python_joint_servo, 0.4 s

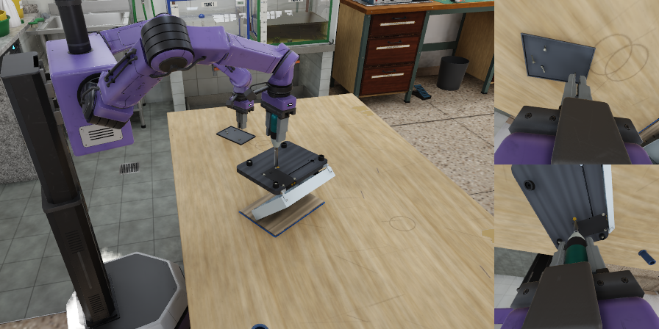R joints 153 41 15 98 -23 -84 32, 496 -354 289, -5 0 -100, 18 -98 -1, 36. L joints 107 0 22 62 -12 -58 64, 607 128 70, 0 0 -100, 39 -92 0, 7. Torso joints 764. Base. Camera 7 -1210 827, 35 76 -55, 90 -43 -1
right.servo_j([2.672, 0.722, 0.267, 1.712, -0.402, -1.467, 0.562])
right.gripper.move(0.036)
left.servo_j([1.860, -0.007, 0.380, 1.076, -0.216, -1.008, 1.121])
left.gripper.move(0.007)
torso.move(0.764)
base.move(0.000, 0.000, 0.000)

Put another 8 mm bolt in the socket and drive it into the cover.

right.servo_j([2.663, 0.722, 0.266, 1.714, -0.412, -1.453, 0.559])
right.gripper.move(0.001)
left.gripper.move(0.009)
